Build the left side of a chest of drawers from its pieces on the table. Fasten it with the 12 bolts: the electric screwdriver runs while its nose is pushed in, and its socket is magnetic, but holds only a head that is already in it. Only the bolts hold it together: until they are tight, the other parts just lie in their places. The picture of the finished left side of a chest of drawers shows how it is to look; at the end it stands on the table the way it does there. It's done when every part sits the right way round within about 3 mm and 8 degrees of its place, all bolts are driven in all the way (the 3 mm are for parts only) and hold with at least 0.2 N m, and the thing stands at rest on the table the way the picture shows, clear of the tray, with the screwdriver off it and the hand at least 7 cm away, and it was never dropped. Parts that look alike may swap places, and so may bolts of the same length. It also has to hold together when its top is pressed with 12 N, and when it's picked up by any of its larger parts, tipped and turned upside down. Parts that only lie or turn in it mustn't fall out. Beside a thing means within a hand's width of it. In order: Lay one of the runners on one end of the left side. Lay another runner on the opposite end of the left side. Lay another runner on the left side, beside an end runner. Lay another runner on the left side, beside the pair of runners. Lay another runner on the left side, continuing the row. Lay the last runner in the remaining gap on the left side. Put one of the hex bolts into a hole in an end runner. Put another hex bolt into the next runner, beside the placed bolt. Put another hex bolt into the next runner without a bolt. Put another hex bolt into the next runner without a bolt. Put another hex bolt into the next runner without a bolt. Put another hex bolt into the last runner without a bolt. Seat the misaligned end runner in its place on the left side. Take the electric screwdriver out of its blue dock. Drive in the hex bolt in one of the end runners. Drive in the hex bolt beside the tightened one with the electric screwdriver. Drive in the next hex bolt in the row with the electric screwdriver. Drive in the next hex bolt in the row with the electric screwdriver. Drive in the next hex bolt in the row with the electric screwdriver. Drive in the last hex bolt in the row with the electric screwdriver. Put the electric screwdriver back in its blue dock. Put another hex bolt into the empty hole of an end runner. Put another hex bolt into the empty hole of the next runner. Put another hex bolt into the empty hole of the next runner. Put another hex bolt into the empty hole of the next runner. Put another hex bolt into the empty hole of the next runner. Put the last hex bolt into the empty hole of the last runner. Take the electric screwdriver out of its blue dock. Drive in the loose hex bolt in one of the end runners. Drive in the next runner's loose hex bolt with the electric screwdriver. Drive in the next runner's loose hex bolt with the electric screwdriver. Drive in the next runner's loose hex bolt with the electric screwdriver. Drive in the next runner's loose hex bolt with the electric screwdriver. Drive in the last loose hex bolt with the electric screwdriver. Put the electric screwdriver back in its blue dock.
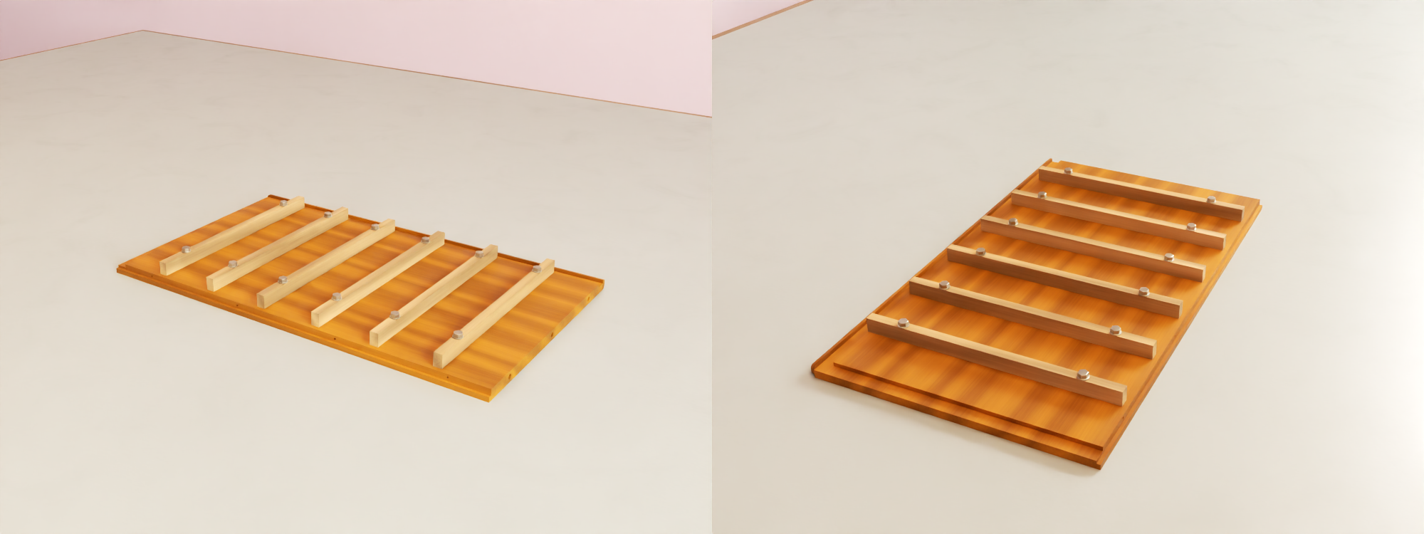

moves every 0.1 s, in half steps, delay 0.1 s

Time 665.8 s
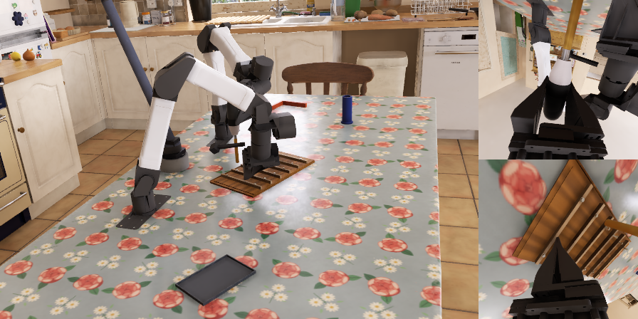C523 R491655579495593537488463592000 L482615596442516420581498441036

hold
hold
R501556476484494502500 L507456495
R501548480486496501500 L513448501483502490500
R499538487490496502500 L522444513483500490500
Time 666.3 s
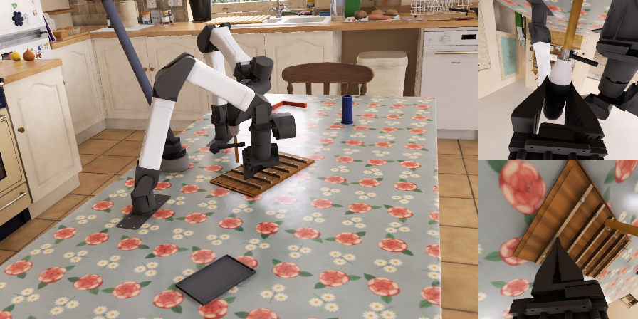C523 R491655579495593537488463592000 L483615596442516420581498441036

R498528494494498502500 L536440525484496491500
R501508502498500501500 L541440533486494493500
R505486507501500497500 L541442538486494493500
R506472510503498497500 L530456533489496494500
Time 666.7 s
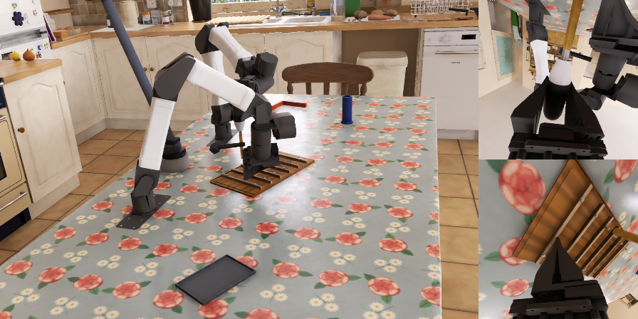C523 R491655580495593537489463592000 L489613601447517417584498446036

R510464515506494498500 L517472526490498495500
R521462531513490499500 L503486512490500495500
R534468553520484503500 L496496500492502497500
R538484573528480506500 L493496492
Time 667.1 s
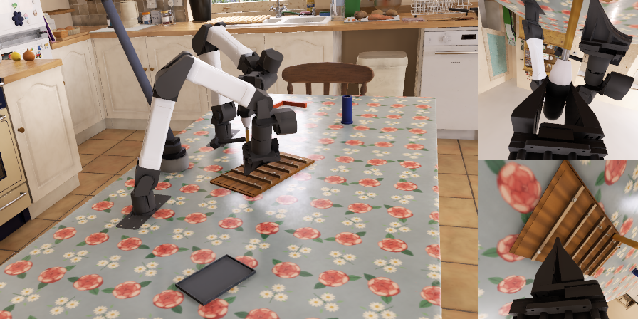C523 R493649583493591541486459590000 L492613605451517415587500450036

R535500583532476509500 L498490490
R527512580529478508500 L498488490
R525520570526484505500 L496490491
R514528552517490504500 L496488491
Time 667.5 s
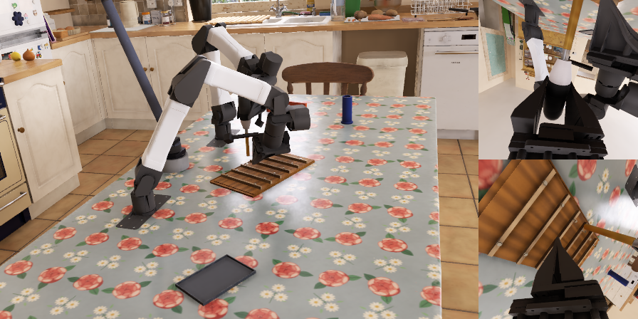C523 R499650597483582554476443579000 L492615605451517414587500450036

R502534533509496505500 L498486490
R497534519
R498528512501500502500 L499484492
R497526503497498503500
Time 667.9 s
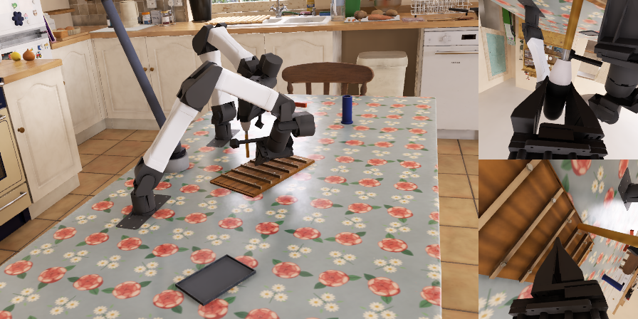C523 R500654601481579558474439575000 L492616605451517415587500450036

R497530497494498502500
R498540490490496502500
R498552484487496499500
R502564478482494498500
R503580471477492496500
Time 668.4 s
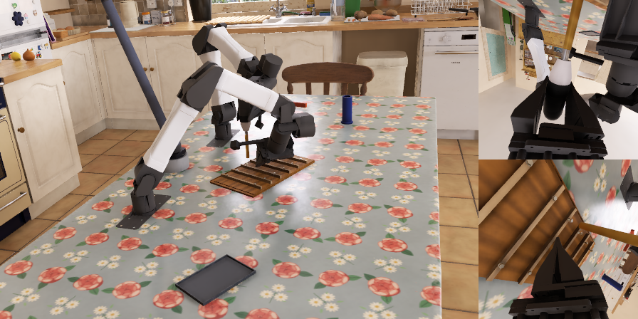C523 R501655602481579558474439575000 L492616605451517415587500450036

R504588466474490495500
R507594463472490494500
R508596460
hold
